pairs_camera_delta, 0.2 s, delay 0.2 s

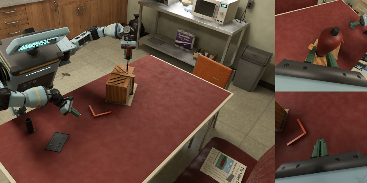R -387 151 1543, 60 61 51, 6 61 -79, 2. L -72 -262 1810, -2 99 -15, -99 -3 -11, 33. Base. Camera 1174, 8 -80 -59

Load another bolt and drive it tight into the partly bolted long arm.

R: position x=+77 y=-54 z=+21 rotation rx=+1.3 ry=+14.0 rz=-19.1 grip=-1 | L: position x=-1 y=+2 z=+2 rotation rx=-0.1 ry=-0.1 rz=+0.1 grip=-10
